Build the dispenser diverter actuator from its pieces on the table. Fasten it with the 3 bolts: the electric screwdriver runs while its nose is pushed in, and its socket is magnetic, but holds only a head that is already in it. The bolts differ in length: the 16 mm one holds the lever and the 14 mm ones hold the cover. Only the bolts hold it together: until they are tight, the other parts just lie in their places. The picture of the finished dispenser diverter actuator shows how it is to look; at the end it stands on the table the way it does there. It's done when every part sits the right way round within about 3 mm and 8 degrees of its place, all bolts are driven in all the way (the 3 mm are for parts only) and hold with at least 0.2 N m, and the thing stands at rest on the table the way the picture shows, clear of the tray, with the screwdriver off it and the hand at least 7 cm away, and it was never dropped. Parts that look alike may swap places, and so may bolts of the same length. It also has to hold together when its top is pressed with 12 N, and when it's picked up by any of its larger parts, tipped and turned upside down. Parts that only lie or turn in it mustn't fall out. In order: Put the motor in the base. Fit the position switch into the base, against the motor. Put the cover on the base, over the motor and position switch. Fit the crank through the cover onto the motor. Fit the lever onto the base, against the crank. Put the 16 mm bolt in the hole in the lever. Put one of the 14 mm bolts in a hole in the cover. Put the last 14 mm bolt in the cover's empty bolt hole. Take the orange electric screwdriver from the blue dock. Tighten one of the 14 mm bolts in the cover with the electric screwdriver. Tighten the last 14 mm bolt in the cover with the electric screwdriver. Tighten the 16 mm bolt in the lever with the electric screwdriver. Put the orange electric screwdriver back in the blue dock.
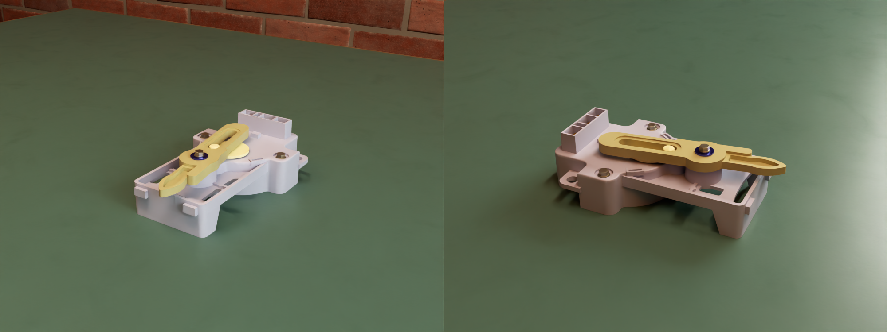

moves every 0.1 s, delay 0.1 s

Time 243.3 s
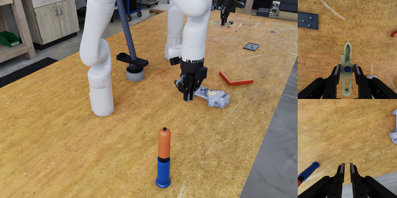C534 R533627441500600500579500561014e474503468 L610622634500600500449500414034e545498626

L498496472499519501500
L498498474500519500500
L497499476500518500500
L495500475500518500500
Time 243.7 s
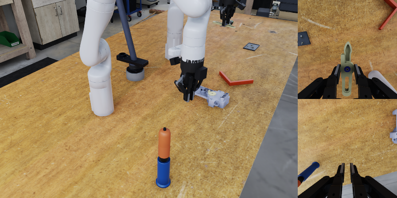C534 R533627441500600499579500561014e474503468 L609620623500600500427500432034e543498625

L494499474499519500500
L494498473499519500500
L494499473500519500500
L494500473500519500500
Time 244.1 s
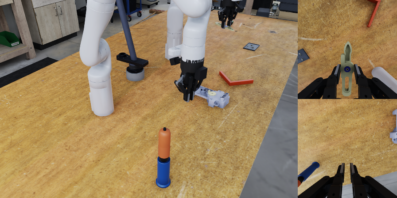C534 R533627441500600500579500561014e474503468 L607620612500600499411499455034e542498625

L494500473500519500500
L495501474499519500500
L494502474499519500500
L492504474500519500500
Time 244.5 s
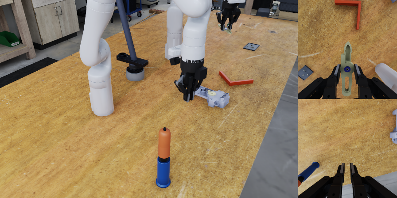C534 R533627441500600499579500561014e474503468 L604620600500600500402500481034e542498625

L490505474500519500500
L489507474500519500500
L489508473499518500500
L488509474500519500500
